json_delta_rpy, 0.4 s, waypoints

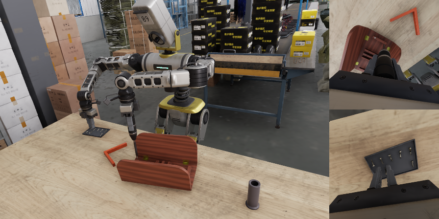R 330 -439 801, 0 0 -100, -5 100 0, 14. L 463 45 986, 0 0 -100, -86 -52 0, 38. Base. Camera 1087 664 1462, -74 -52 -43, -53 84 -10

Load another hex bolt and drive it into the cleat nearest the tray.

{"right": {"position": {"x": -0.2, "y": -0.3, "z": 0.1}}, "left": {"position": {"x": 1.1, "y": -3.0, "z": -14.5}, "grip": 0.00}}
